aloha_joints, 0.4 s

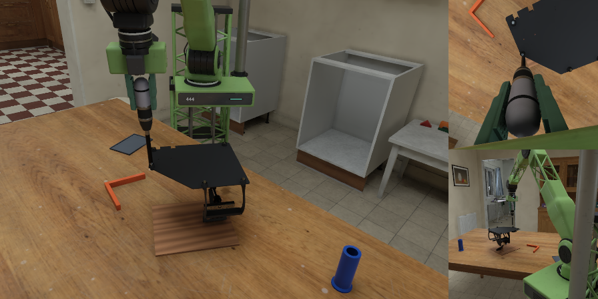R joints 14 35 87 1 61 -12, 868 -203 359, -6 4 -100, 5 100 4, 32. Torso joints 651. Base. Camera 1568 -140 643, -86 15 -48, 14 99 5
[0.252, 0.614, 1.521, 0.023, 1.073, -0.217, 0.30, 0.651, 0.000, 0.000, 0.000]

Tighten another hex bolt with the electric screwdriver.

[0.254, 0.610, 1.543, 0.023, 1.056, -0.220, 0.00, 0.651, 0.000, 0.000, 0.000]
